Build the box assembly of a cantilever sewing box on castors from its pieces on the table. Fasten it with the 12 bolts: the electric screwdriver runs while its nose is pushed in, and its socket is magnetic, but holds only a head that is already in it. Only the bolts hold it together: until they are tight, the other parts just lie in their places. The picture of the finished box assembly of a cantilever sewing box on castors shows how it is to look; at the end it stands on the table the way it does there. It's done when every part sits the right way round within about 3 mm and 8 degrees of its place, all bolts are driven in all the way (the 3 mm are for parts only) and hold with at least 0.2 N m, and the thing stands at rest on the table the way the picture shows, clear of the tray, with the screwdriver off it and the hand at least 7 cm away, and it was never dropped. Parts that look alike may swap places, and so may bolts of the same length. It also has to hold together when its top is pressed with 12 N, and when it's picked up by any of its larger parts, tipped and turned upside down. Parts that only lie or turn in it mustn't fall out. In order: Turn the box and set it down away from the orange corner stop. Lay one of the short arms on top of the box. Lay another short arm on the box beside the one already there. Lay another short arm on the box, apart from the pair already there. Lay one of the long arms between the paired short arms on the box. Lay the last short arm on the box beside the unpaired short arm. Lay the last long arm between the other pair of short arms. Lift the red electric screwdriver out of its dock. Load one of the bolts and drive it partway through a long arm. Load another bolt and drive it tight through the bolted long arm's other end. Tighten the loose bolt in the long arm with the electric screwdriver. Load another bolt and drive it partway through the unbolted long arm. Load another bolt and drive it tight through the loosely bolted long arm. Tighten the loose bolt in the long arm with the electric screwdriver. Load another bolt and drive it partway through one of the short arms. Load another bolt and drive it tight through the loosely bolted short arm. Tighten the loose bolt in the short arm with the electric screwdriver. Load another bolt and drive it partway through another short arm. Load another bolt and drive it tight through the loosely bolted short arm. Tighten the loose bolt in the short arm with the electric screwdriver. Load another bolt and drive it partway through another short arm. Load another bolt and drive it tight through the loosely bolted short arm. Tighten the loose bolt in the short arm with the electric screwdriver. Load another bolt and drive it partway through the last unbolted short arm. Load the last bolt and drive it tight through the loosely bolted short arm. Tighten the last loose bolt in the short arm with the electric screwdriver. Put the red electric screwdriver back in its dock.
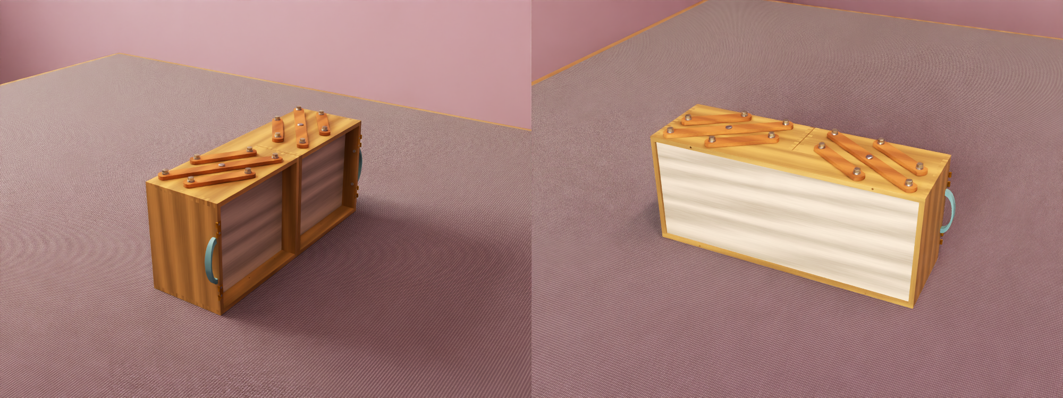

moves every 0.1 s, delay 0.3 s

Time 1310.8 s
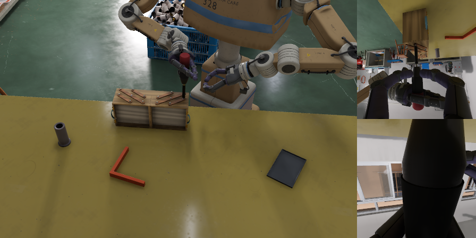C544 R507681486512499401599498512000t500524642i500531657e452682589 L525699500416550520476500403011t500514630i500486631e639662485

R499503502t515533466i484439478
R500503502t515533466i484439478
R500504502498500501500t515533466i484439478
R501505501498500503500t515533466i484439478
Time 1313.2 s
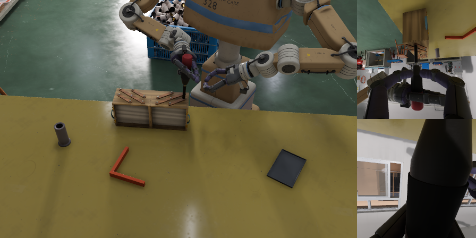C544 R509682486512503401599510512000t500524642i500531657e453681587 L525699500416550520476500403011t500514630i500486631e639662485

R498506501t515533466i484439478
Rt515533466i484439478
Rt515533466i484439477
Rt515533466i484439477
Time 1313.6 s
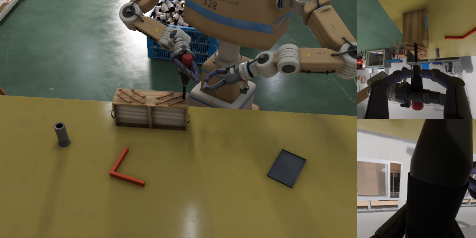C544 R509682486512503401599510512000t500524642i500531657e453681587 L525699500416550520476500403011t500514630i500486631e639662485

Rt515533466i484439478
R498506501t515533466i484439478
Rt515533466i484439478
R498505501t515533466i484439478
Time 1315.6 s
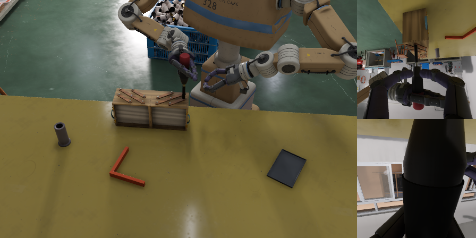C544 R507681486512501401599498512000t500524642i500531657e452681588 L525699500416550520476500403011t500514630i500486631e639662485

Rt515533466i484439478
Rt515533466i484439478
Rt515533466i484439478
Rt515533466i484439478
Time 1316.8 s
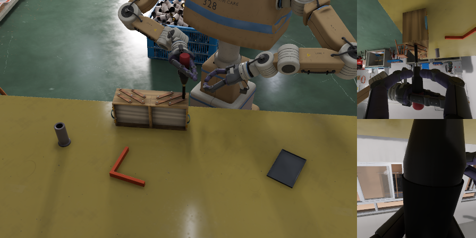C544 R507681486512501401599498512000t500524642i500531657e452681589 L525699500416550520476500403011t500514630i500486631e639662485

Rt515533466i484439478
Rt515533466i484439478
Rt515533466i484439478
Rt515533466i484439478
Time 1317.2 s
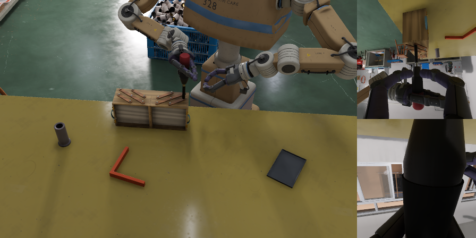C544 R507681486512501401599498512000t500524642i500531657e452681589 L525699500416550520476500403011t500514630i500486631e639662485

Rt515533466i484439478
Rt515533466i484439478
Rt515533466i484439478
Rt515533466i484439478
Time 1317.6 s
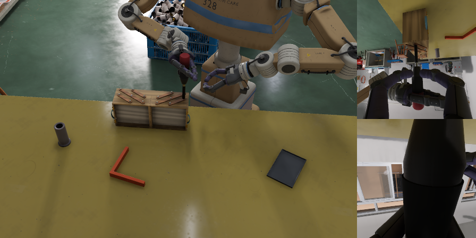C544 R507681486512501401599498512000t500524642i500531657e452681589 L525699500416550520476500403011t500514630i500486631e639662485

Rt515533466i484439478
Rt515533466i484439478
Rt515533466i484439478
R498499501500500498500t515533466i484439478
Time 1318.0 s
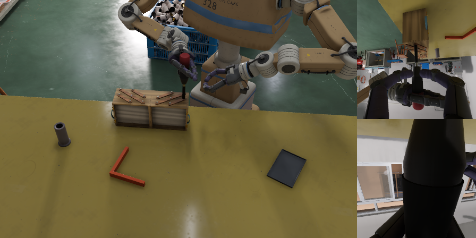C544 R507681486512501401599498512000t500524642i500531657e452681589 L525699500416550520476500403011t500514630i500486631e639662485

R495499499501500496500t515533466i484439478
R488501496503500491500t515533466i484439478
R482503494505500487500t515533466i484439478
R479505493507500485500t515533466i484439478
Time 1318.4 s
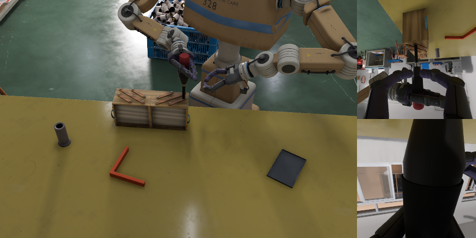C544 R507681486512501401599497512000t500524642i500531657e452681589 L525699500416550520476500403011t500514630i500486631e639662485

R479507492507500484500t515533466i484439478
R479509492507500483500t515533466i484439478
R481509493507500484500t515533466i484439478
R485506495506500488500t515533466i484439478
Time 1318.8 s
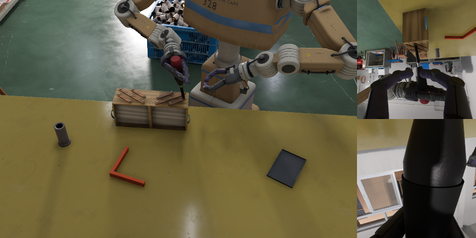C544 R500684482513507401597478511000t500524642i500531657e448679591 L525699500416550520476500403011t500514630i500486631e639662485

R491501498504500492500t515533466i484439478
R496494500t515533466i484439478
R499489501500499500500t515533466i484439478e496491498
R502485502497497505500t515533466i484439478
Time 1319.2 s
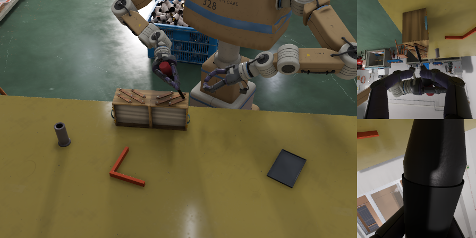C544 R493688479515514402591459508000t500524642i500531657e446677593 L525699500416550520476500403011t500514630i500486631e639662485

R504485502495496510500t515533466i484439478
R506487502493495513500t515533466i484439478
R507486502491494515500t515533466i484439478
R507486503491493517500t515533466i484439478
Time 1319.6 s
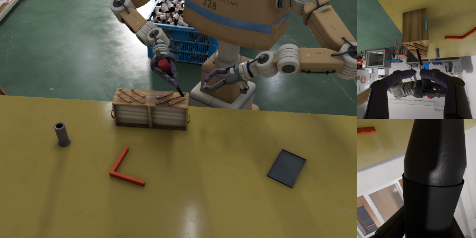C544 R492684479517512402592462511000t500524642i500531657e444675593 L525699500416550520476500403011t500514630i500486631e639662485

R507486504491494516500t515533466i484439478
R506490503492495513500t515533466i484439478
R504495502494497509500t515533466i484439478
R502499502497498505500t515533466i484439478
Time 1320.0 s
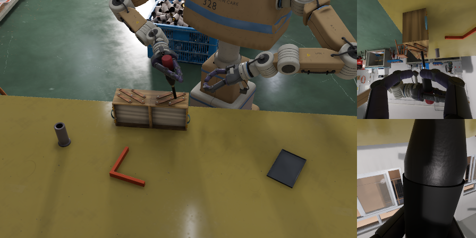C544 R495679479524504403596485523000t500524642i500531657e443673592 L525699500416550520476500403011t500514630i500486631e639662485

R501502502t515533466i484439478
Rt515533466i484439478
Rt515533466i484439478
Rt515533466i484439478
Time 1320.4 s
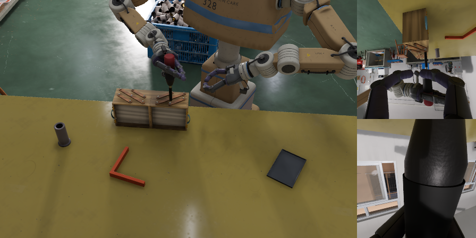C544 R497677480527499404596498527000t500524642i500531657e443673592 L525699500416550520476500403011t500514630i500486631e639662485

Rt515533466i484439478
Rt515533466i484439478
Rt515533466i484439478
Rt515533466i484439478
Rt515533466i484439478
Rt515533466i484439478
Rt515533466i484439478
Rt515533466i484439478
Rt515533466i484439478
Rt515533466i484439478
Rt515533466i484439478
Rt515533466i484439478
Rt515533466i484439478
Rt515533466i484439478
Rt515533466i484439478
Rt515533466i484439478
Rt515533466i484439478
Rt515533466i484439478
Rt515533466i484439478
Rt515533466i484439478
Rt515533466i484439478
Rt515533466i484439478
Rt515533466i484439478
Rt515533466i484439478
Rt515533466i484439478
Rt515533466i484439478
Rt515533466i484439478
Rt515533466i484439478
Rt515533466i484439478
Rt515533466i484439478
Rt515533466i484439478
Rt515533466i484439478
Rt515533466i484439478
Rt515533466i484439478
Rt515533466i484439478
Rt515533466i484439478
Rt515533466i484439478
Rt515533466i484439478
Rt515533466i484439478
Rt515533466i484439478
Rt515533466i484439478
Rt515533466i484439478
Rt515533466i484439478
Rt515533466i484439478
Rt515533466i484439478
Rt515533466i484439478
Rt515533466i484439478
Rt515533466i484439478
Rt515533466i484439478
Rt515533466i484439478
Rt515533466i484439478
Rt515533466i484439478
Rt515533466i484439478
Rt515533466i484439478
Rt515533466i484439478
Rt515533466i484439478
Rt515533466i484439478
Rt515533466i484439478
Rt515533466i484439478
Rt515533466i484439478
Rt515533466i484439478
Rt515533466i484439478
Rt515533466i484439478
Rt515533466i484439478
Rt515533466i484439478
Rt515533466i484439478
Rt515533466i484439478
Rt515533466i484439478
Rt515533466i484439478
Rt515533466i484439478
Rt515533466i484439478
Rt515533466i484439478
Rt515533466i484439478
Rt515533466i484439478
Rt515533466i484439478
Rt515533466i484439478
R499500501t515533466i484439478
R499501501t515533466i484439478
R499502502t515533466i484439478
R500502502t515533466i484439478
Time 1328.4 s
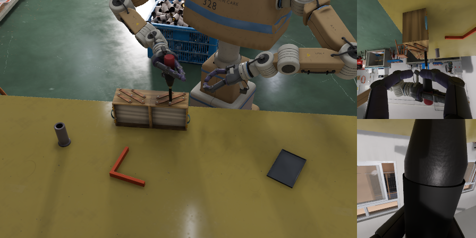C544 R497678480527499404596498527000t500524642i500531657e443673592 L525699500416550520476500403011t500514630i500486631e639662485

R499501502t515533466i484439478
R500500501t515533466i484439478
R500500501t515533466i484439478
Rt515533466i484439478
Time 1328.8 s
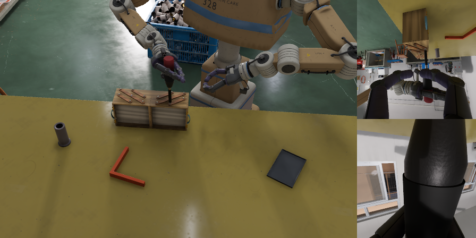C544 R497680479527499404596498528000t500524642i500531657e444674593 L525699500416550520476500403011t500514630i500486631e639662485

Rt515533466i484439478
Rt515533466i484439478
Rt515533466i484439478
Rt515533466i484439478
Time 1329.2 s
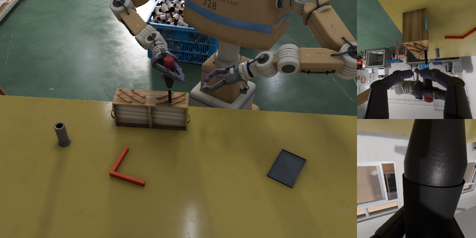C544 R497680479528499404596498528000t500524642i500531657e444674593 L525699500416550520476500403011t500514630i500486631e639662485

Rt515533466i484439478
Rt515533466i484439478
Rt515533466i484439478
Rt515533466i484439478
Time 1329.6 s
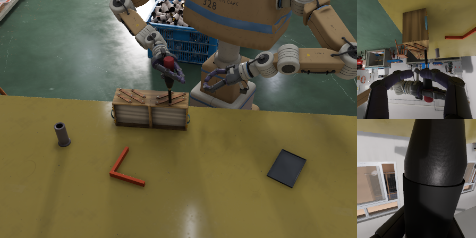C544 R497680479528499404596498528000t500524642i500531657e444674593 L525699500416550520476500403011t500514630i500486631e639662485

Rt515533466i484439478
R500498501t515533466i484439478
Rt515533466i484439478
Rt515533466i484439478
